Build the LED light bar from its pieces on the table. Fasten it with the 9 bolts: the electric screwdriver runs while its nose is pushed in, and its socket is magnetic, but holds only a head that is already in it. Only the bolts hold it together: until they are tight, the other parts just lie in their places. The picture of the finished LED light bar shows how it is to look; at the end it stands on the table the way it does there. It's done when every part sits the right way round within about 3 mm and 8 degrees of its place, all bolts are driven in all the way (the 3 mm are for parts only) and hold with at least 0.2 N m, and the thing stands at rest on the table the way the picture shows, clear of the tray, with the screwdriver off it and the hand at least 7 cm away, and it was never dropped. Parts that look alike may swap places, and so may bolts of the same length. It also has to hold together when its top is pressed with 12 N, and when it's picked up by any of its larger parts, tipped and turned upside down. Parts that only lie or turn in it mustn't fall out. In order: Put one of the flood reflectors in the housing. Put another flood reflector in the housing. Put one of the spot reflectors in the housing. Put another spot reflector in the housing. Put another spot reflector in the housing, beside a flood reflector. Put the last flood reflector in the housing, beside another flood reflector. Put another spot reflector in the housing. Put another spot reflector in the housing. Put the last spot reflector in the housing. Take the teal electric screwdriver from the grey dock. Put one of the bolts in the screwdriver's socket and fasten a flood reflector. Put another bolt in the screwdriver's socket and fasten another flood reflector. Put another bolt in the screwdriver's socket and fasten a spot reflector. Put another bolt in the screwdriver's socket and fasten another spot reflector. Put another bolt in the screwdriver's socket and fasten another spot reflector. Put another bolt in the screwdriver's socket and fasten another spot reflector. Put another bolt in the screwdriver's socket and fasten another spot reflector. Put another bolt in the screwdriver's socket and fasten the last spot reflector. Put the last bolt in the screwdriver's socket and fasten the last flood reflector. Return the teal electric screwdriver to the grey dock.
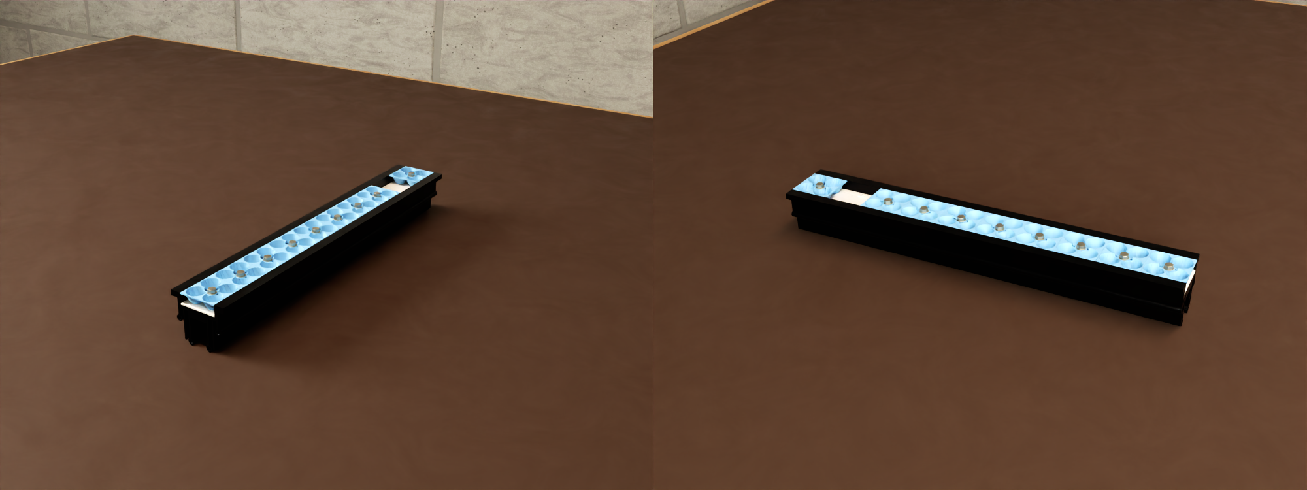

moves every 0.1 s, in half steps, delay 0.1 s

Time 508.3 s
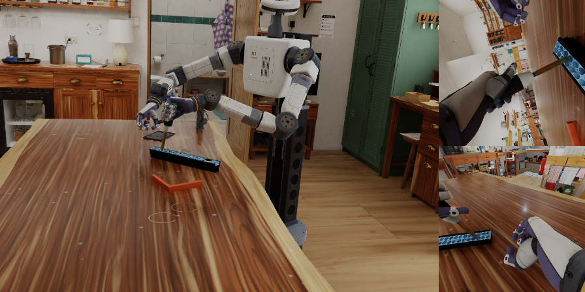C516 R433622723533581452417500444007t517530607i518561608m506543574r490540566l479539559e450577842 L453599674457539419590519461000t565404578i521465584m505469574r489471566l474471562e574605703

R498496597526508519500t501505498i501495498m500500497r500500497 L526516484511498522500
R498496594527508517500t501504499m500500497r500500497l500500498 L517510490507498517500
R502496592527508517500t500501501i499505503m500500502r500500502l500500502 L512500496503500510500
R502498592526508519500m500500505r500501503l500499503 L506490498
R502506589526506519500t500499502l500499503 L504476502
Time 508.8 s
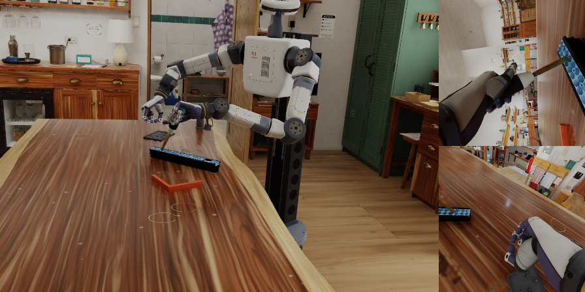C516 R432620748515594470413497450000t518535604i519555606m506543569r490540562l479539556e449570859 L459602671451539422586537464000t565404578i521465584m505469574r489471566l474471562e582610706

R502514582523506515500t500500501r500500502l500500502 L503458508501498502500
R502526572522506514500 L503448525507496503500
R501540563518506512500 L501442556515494507500
R499548554516504508500e507498520 L500444586521490509500
R498554548513504508500 L501444598523488511500e462516547
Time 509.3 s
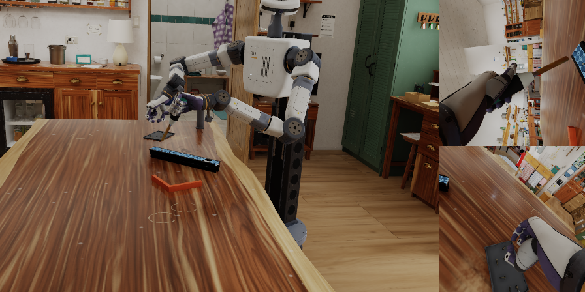C516 R432625769499599489411494454002t518534606i518560608m506543574r490540566l479539560e452568869 L459592677451541423585541467000t565404578i521465584m505469574r489471566l474471562e580611708

R498550538510504507500 L504442598524488513500e464496518
R500544524508502504500 L503446591523490511500e464482498
R500534510504502502500 L502456579521492509500e463480492
R500522500 L500468559517494507500e469480488
R502514499 L498482536511496505500r500498495e479484488
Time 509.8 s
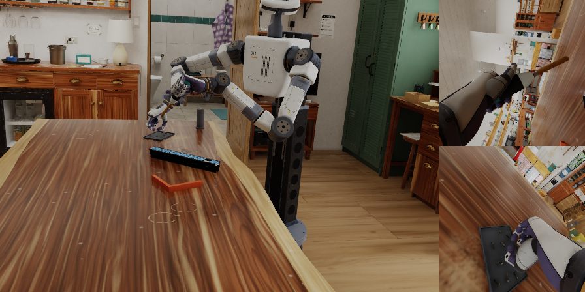C516 R431637778494600497410494456002t518534606i518560608m506543574r490540566l479539560e453569872 L460579700453550427583554484000t565404578i521465584m505469574r489471566l474471562e570610713

L500490514
L501496504
L500498500502500499500
L500500500
hold
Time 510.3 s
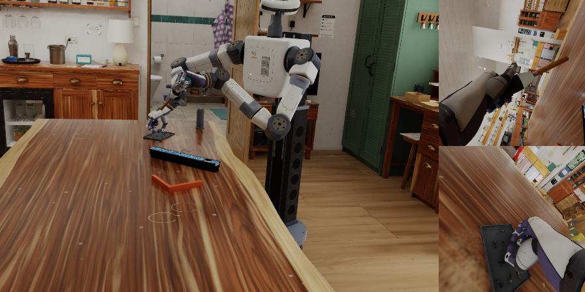C516 R431639778494600497410493456002t518534606i518560608m506543574r490540566l479539560e453570871 L460577705453552429582556488000t565404578i521465584m505469574r489471566l474471562e568608711

R500500500
hold
hold
hold
R500500500
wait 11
R500504497
R502506496500502500500
R504510495
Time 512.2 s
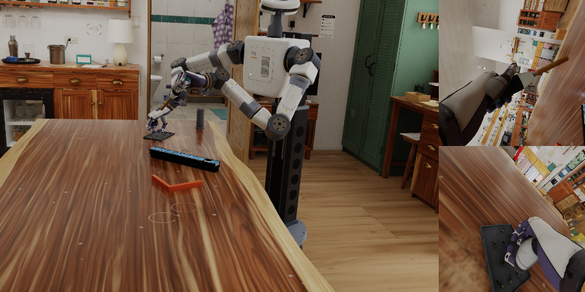C516 R431640777494600497410494457002t518534606i518560608m506543574r490540566l479539560e453571870 L460577705454553429582556488000t565404578i521465584m505469574r489471566l474471562e568608711

R504510495500502500500
R501508494
R499506496500502500500
R500508497
R500508500
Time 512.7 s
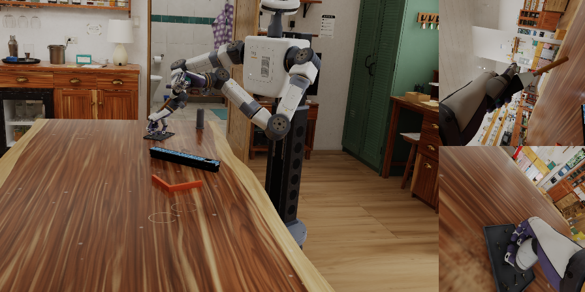C516 R432642776495600497409494458002t518534606i518560608m506543574r490540566l479539560e453572869 L460577705454553429582556488000t565404578i521465584m505469574r489471566l474471562e568608711

R501508502
R501508502
R501510502
R500500500
hold
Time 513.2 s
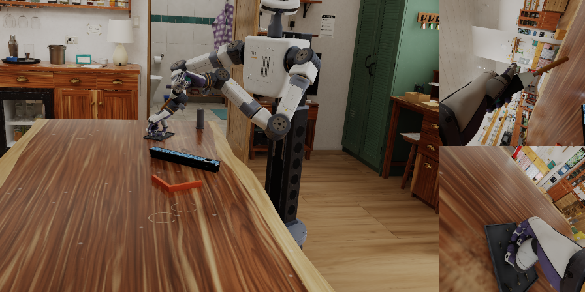C516 R432643776494600497409493458002t518535606i518560608m506543574r490540566l479539560e454573868 L460577705454553429582556488000t565404578i521465584m505469574r489471566l474471562e568608711

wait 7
Rt499499501
hold
hold
hold
hold
hold
hold
R501504502
hold
hold
Rt501500500i500498499
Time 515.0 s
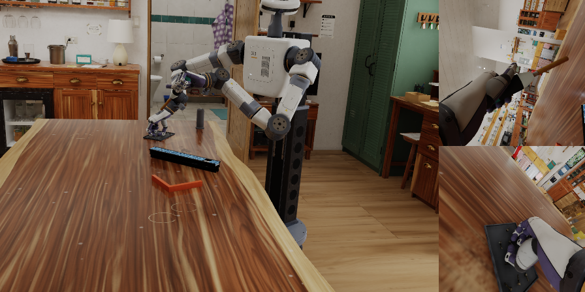C516 R432643776494600497409494458002t517535606i518560608m506543574r490540566l479539560e454573868 L460577705454553429582556488000t565404578i521465584m505469574r489471566l474471562e568608711

Rt501503499i501496498m500500498r500500499l500500499
Rt501505498i501494497m500500497r500500497l500500497
Rt501505498m500500497l501500497
R500502500t500503499m500500497r500500497
Rt500503499i500498499m500500497r500500497l501501498
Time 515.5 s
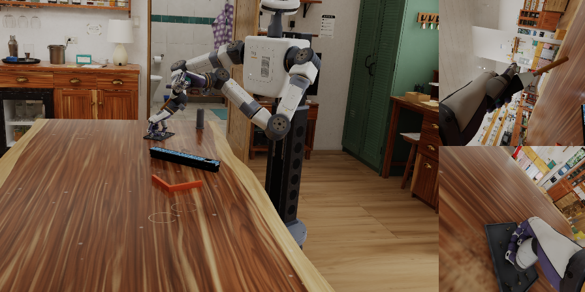C516 R432644776495600497409494458000t518539604i519554605m506543571r490540563l479539557e454573869 L460577705454553429582556488000t565404578i521465584m505469574r489471566l474471562e568608711

R500502500i500498500m500500497l500500498
Ri500497499m500500497r500500497l500500498
R500504500t500503499m500500497r500500497l500500498
Rt500502500i501497500m500500497l500501498
Ri500498500m500500497r500501497l500501498
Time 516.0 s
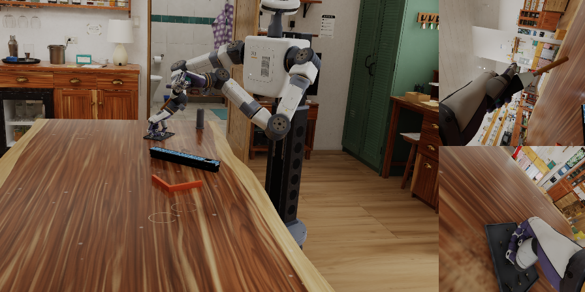C516 R432644776494600497409494458000t518540604i519554606m506543566r491540559l479540554e454574868 L460577705454553429582556488000t565404578i521465584m505469574r489471566l474471562e568608711

Rt500501500m500501498l500501498
hold
R500504500m500501500r499502500l500501500
Rm500500501r499501501l500500501
R500502500m500500502
Rt500501500r500500502l500499501
hold
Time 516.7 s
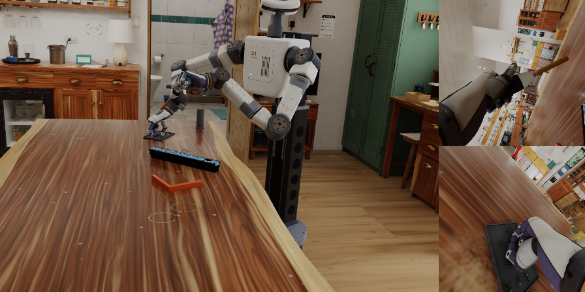C516 R432644776494600497409494458000t518540604i519554606m506544565r490542558l478541553e454574868 L460577705454553429582556488000t565404578i521465584m505469574r489471566l474471562e568608711

Rt500502500m500500501
Rl501500501
hold
Re558594520
hold
Ri500497499
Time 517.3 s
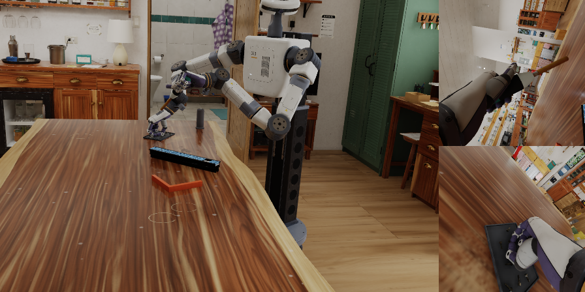C516 R432643775494600496410493458000t518540605i519554607m507544566r490542559l479540554e455577869 L460577705454553429582556488000t565404578i521465584m505469574r489471566l474471562e568608711

Rr500500499l500500499
R498504501501500502500t500503499m500500499l500501499
Rr500500498
Ri501496498m500501498l500501499
R500502500t501504499i501495498r500501498 L497500502
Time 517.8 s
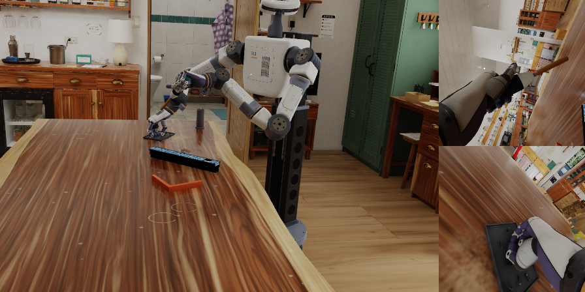C516 R432644776494600497409493458000t518540605i519554607m507544565r490542558l479541553e461585871 L460577705453553429582556488000t565404578i521465584m505469574r489471566l474471562e568608711

R500498500t501504498m500501498l500500499 L493502505e496490491
R500488497499498498500 L491504504e496486483
R501474492496498498500i501495497r500500499l500500499 L493504500e497486482
R500450483488494494500t500505498 L495504503
R500430473482488488500 L496504505
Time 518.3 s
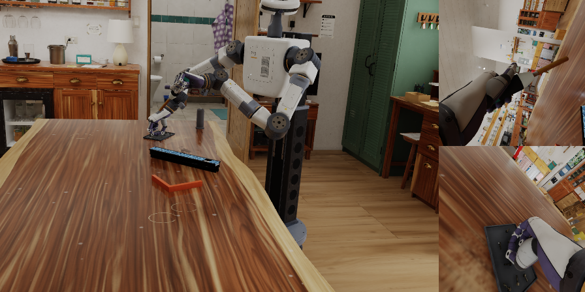C516 R432641775495600496410494457000t518540605i519553607m507545563r490543557l478541552e460584871 L458578705454553429582556488000t565404578i521465584m505469574r489471566l474471562e567606709

R499426461476482483500 L496506508
R501436450473480475500 L495506506
R503450442468478469500 L493508507
R501462440466476466500 L493508505
R502470437464474464500 L493508505
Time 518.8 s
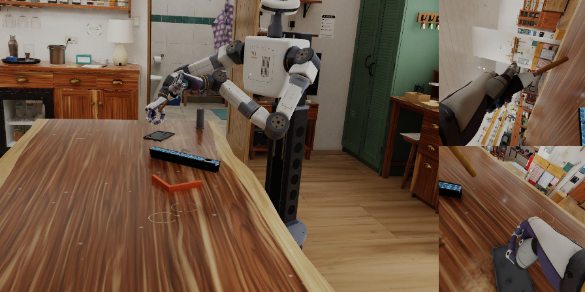C516 R433625764515596475416499445000t518541605i519553607m507545563r490543556l478541551e457578872 L457579707454553429582556488000t565404578i521465584m505469574r489471566l474471562e566607710

R501472436464474464500 L493508505
R498472432464474464500 L495508506
R497474431464474464500 L495508506
R500476431466476466500 L495506503
R502478437467478467500 L497504502
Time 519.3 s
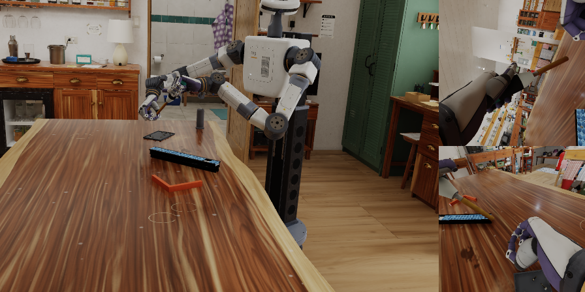C516 R435616746551574456432504427000t518541605i519553607m507545563r490543556l478541551e455581863 L455582708454553429582556488000t565404578i521465584m505469574r489471566l474471562e566607712

R502482452474482474500 L498502501
R502488469483488483500 L498500501
R501492484490494493500
R500496497495498496500
L501498502
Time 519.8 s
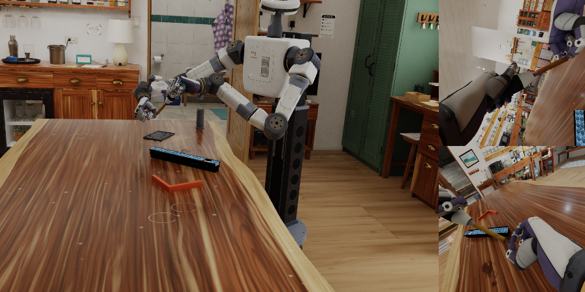C516 R435611735570553452443500418000t518541605i519553607m507545563r490543556l478541551e457589849 L454583708454553429582556488000t565404578i521465584m505469574r489471566l474471562e566608712

hold
hold
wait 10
Rt501504498
hold
L498500501
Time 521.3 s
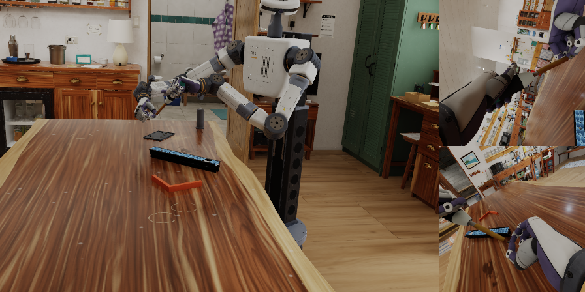C516 R436611735570552452443500418000t518541605i519553607m507545563r490543556l478541551e457589849 L454583708454553429582556488000t565404578i521465584m505469574r489471566l474471562e566608712

L496502501
L494504502
L495506503
L497506507
L497506507
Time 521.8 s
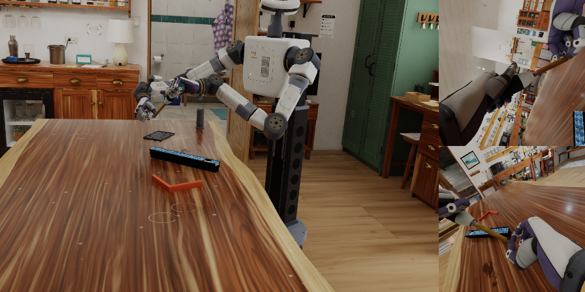C516 R435611735570552452443500418000t518541605i519553607m507545563r490543556l478541551e457589849 L453584709454553429582556488000t565404578i521465584m505469574r489471566l474471562e565608713

L499504506
L498500504
L496498501
L493498497
L498500497
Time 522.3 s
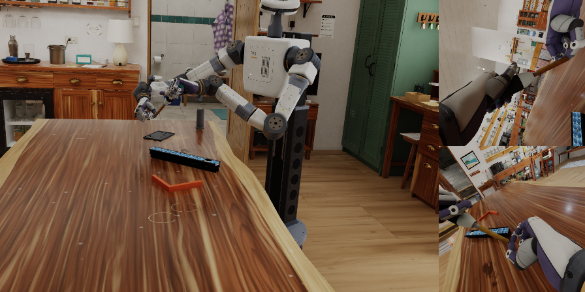C516 R435611735570552452443500418000t518541605i519553607m507545563r490543556l478541551e457589849 L453585709454553429582556488000t565404578i521465584m505469574r489471566l474471562e565608714

L500500497
L503502498
L503502500
L502500503502498499500m500498493
R503498500497504502500 L502498506503494498500
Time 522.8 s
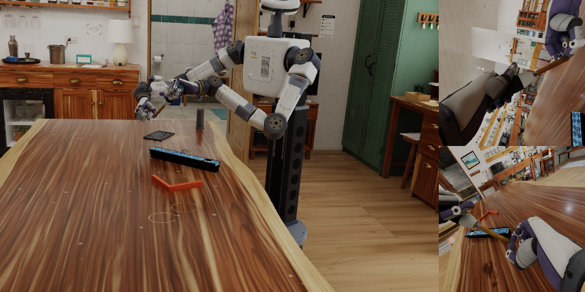C516 R436611735570552452443500418000t519540606i519553607m507545563r490543556l478541551e457589849 L452585709453553429582556488000t565404578i521465584m505469574r489471566l474470561e565608713

R503496500493508505500 L501496504505492497500
R503498500492510506500 L500496503508490494500
R503498500490512507500 L500498500511488495500r500498495
R501500502489514508500e510504527 L502504499511486495500e480496514
R501498502489516508500 L504506499511484495500
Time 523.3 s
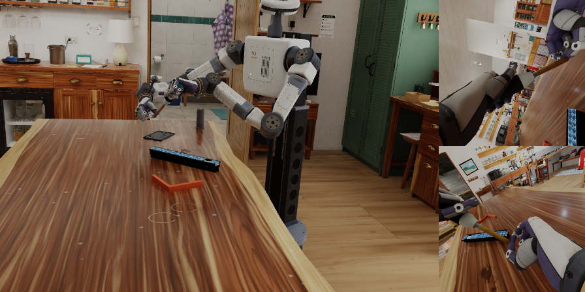C516 R435611735565552444438494422000t518540605i519553607m507545563r490543556l478541551e458591853 L453586709460558429585553496000t565404578i521465584m505469574r489471566l474470561e562608716

R504498502489516508500 L507504503511484492500
R503498500489514508500 L508504504511484492500
R501500502491514509500 L506502505510486493500
R500500500492512506500 L505500507508488494500
R501500502492510506500 L501498504507490495500e482488503
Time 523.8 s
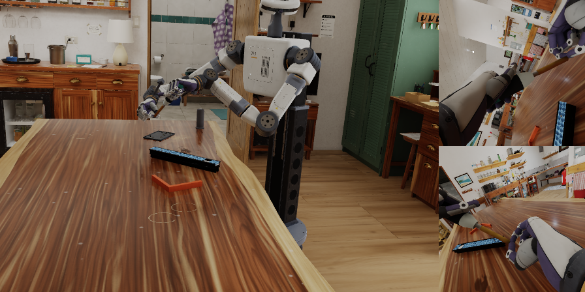C516 R435611734553551432429482432000t518540605i519553607m507545563r490543556l478541551e461592859 L455587710473567431587548512000t565404578i521465584m505469574r489471566l474470561e557607721

R501500502 Le488486487
R500500500502498499500 L497498500500502500500e500488476
R500500497508490494500 L496498498495508506500
R500498497513482491500 L494498499490516510500
R500498497516478488500 L494498499485520510500
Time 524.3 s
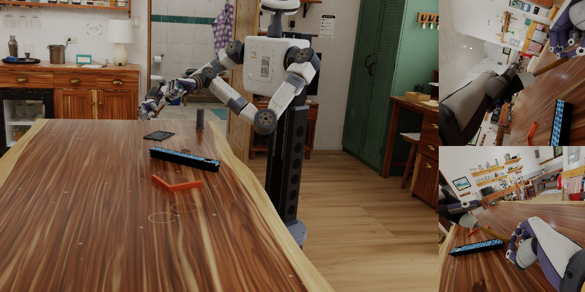C516 R435611735551550430428481433000t518540605i519553607m507545563r490543556l478541551e462592859 L455587710474567431587547513000t565404578i521465584m505469573r489471566l473470561e556605718

R500498497518476487500 L494496499484522512500
R499498496520474486500 L492496499484522512500r500498495
R498498497520474486500 L490496500485522513500e533496464
R499498496520474486500 L492494499485522513500
R502498499520474486500 L494496499484520512500
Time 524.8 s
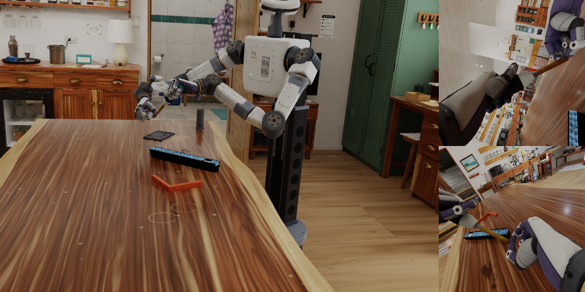C516 R435611735572552454445502417000t518540605i519553607m507545563r490543556l478541551e455587847 L452585709453552429582556487000t565404578i521465584m505469573r489472565l473470561e566605708

R502498499520474486500 L496496501485518510500
R500498497518474487500 L494496502487516509500
R500498497511482492500 L496496501492510506500
R502498499503496500500 L498500501498500501500
R502498503493510507500 L503502500505492497500
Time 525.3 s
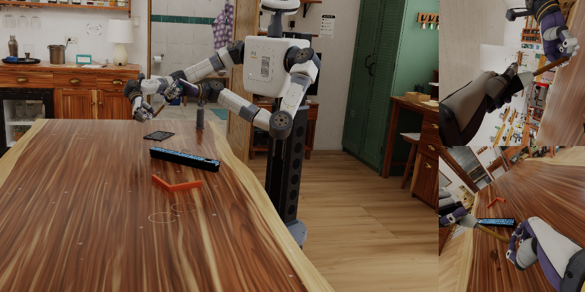C516 R435611735584549476463518409000t518540606i519553607m507545563r490543556l478541551e453583836 L450584709440541432574560470000t565404578i521465584m505469573r489472565l473470561e570604704

R502498503485520510500 L507502503510484493500
R502496503482526513500 L508500501513480491500
R502498503480526514500t502504498 L508500501515480490500
R504498502485520510500 L507496500511484492500
R503498500492510506500 L506494498
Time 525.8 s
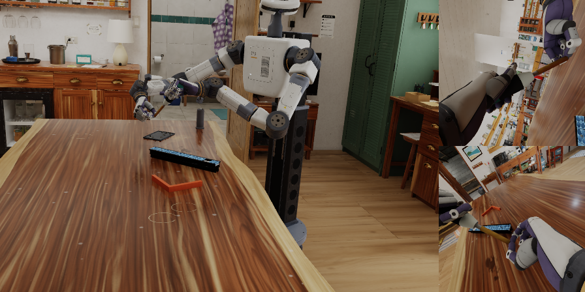C516 R435611735574552457448504415000t518540605i519553607m507545563r490543556l478541551e455587847 L452585710450550429580557484000t565404578i521465584m505469573r489472565l473470561e566605708

L505492497
hold
R500502500 L500496497
Rt500505498i501495497
hold
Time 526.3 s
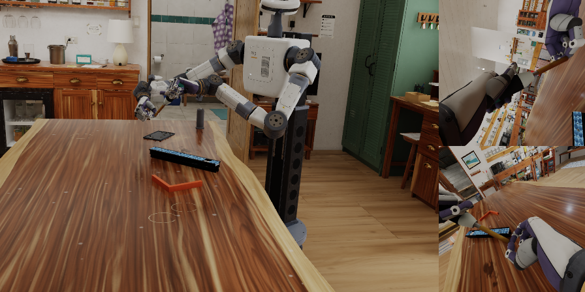C516 R436611735571552452444500417000t520540606i519553607m507545563r490543556l478541551e457589849 L453584709454553429582556488000t565404578i521465584m505469573r489472565l473470561e565605709

hold
Ri501494496
hold
hold
hold
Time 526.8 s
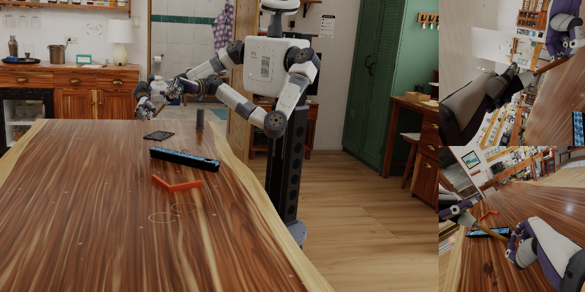C516 R436611735571552452444500417000t520540606i520553607m507545563r490543556l478541551e457589849 L453584709454553429582556488000t565404578i521465584m505469573r489472565l474470561e565605709

hold
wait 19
Ri500494496
hold
hold
hold
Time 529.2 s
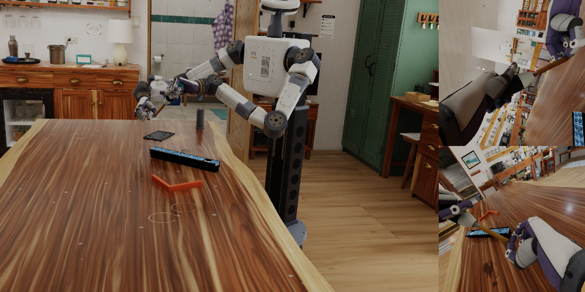C516 R436611735571552452444500417000t520540606i519553607m507545563r490543556l478541551e457589849 L453584709454553429582556488000t565404578i521465584m505469573r489472565l474470561e565605709

Rt499504498i501495497
Rt500502499i501498499
Rt500499500i500501500
Rt500497500i499503500
Rt500495500i499505500
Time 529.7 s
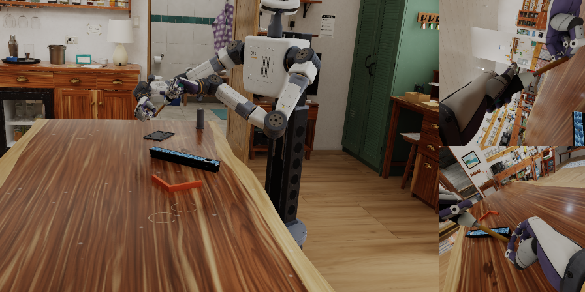C516 R435611735571552452444500417000t520540606i519554607m507545563r490543556l478541551e457589849 L453584709454553429582556488000t565404578i521465584m505469573r489472565l474470561e565605709

Rt499486500i498515500m500499504r500499502l500500502
Rt498486500i498518500m500498507r500498506l500499503
R500500500t497487501i498513500m500498508l501498506
Rm500500506r500499503
Rt499496500m500500504r500500502l500500503
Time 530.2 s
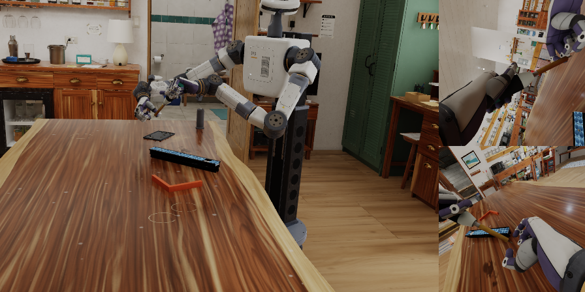C516 R435611735571552452444500417019t518524607i517572607m507543570r490541562l478540555e457589849 L453584709454552429582556488000t565404578i521465584m505469573r489472565l474470561e565605709

Rr500500502l500500502
Rm500500502l500500502
Rr500500502
Rr500500502 L504496499
Rr500500502l501500501 L506492498
L507488493
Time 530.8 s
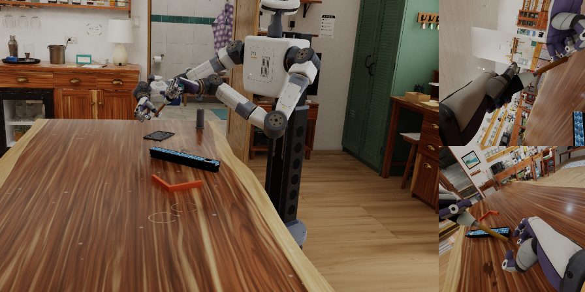C516 R435611735571552452444500417021t517521606i517572607m507543574r490541565l479539559e457589849 L453584709454552429582556488000t565404578i521465584m505469573r489472565l474470561e565605709

R502500499500502500500 L508484487499502496500
R503506480502506503500 L498488477491504487500
R505512455507512507500 L486494466482506478500
R505520428510520510500e488488459 L471504449474510467500
R503528412512526513500 L460514437470514458500
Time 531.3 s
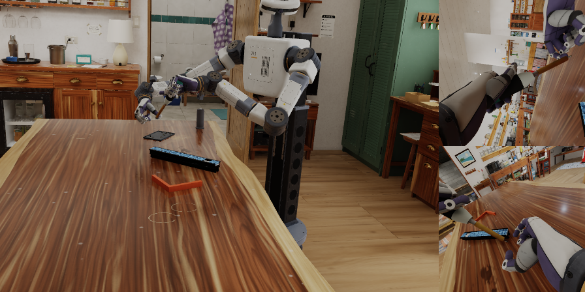C516 R436613729566556450439501421022t517521606i517572607m507543574r490541566l479539560e456588847 L452582703457551425587545480000t565404578i521465584m505469573r489472565l474470561e564600704

R506534405513526515500 L452518433465514454500
R506536402513526515500 L451522434464514452500
R506542419511524512500 L457528447469514460500
R506548439507520510500 L465534461475512469500
R503544463505512507500 L478534476483508480500
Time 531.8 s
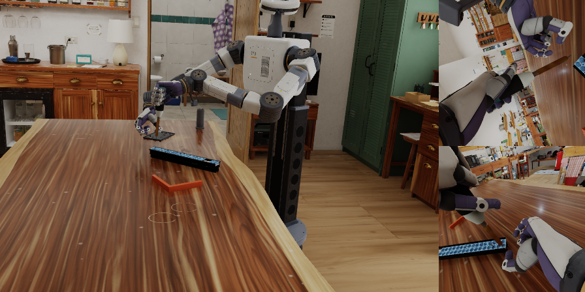C516 R437623706548568445424501436022t517521606i517572607m507543574r490541566l479539560e455587830 L441588686466541415593501463000t565404578i521465584m505469573r489472565l474470561e557584694

R503534480503508505500 L488524487489506488500
R501516492 L495514493
hold
R500500500 L501500502
hold
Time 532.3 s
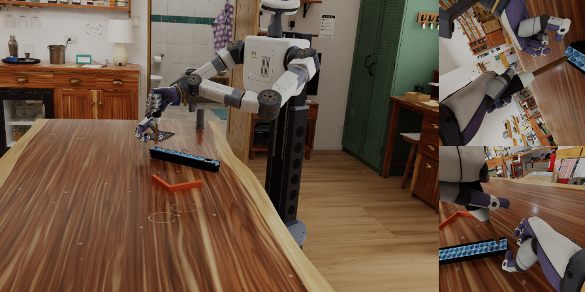C516 R437629702543570444421500439022t517521606i517572607m507543574r490541566l479539560e458589824 L439592683466537414591491460000t565404578i521465584m505469573r489472565l474470561e555581694

hold
hold
hold
hold
hold
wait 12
